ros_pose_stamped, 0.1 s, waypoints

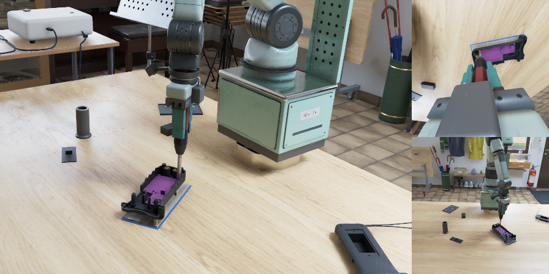R 340 30 927, 0 -1 -100, 85 53 -1, 30. Camera 1019 914 1405, -59 -70 -40, -78 63 6
pose: {position: {x: 0.3399, y: 0.0296, z: 0.9270}, orientation: {x: 0.485, y: 0.874, z: -0.004, w: 0.000}}
gripper: {position: 0.0297}

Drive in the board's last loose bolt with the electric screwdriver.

pose: {position: {x: 0.3399, y: 0.0297, z: 0.9308}, orientation: {x: 0.486, y: 0.874, z: -0.002, w: 0.001}}
gripper: {position: 0.0002}
